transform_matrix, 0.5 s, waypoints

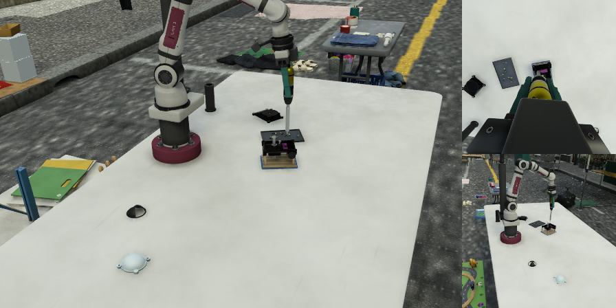R 376 89 1003, 15 3 -99, 17 -98 -1, 31. Camera 815 -1242 1535, -39 79 -47, 91 42 -4
matrix: 0.974 0.174 0.148 0.376 0.171 -0.985 0.033 0.089 0.151 -0.006 -0.988 1.003; gripper: 0.031

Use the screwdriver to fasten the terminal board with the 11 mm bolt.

matrix: 0.973 0.172 0.152 0.376 0.170 -0.985 0.028 0.088 0.155 -0.002 -0.988 0.987; gripper: 0.000
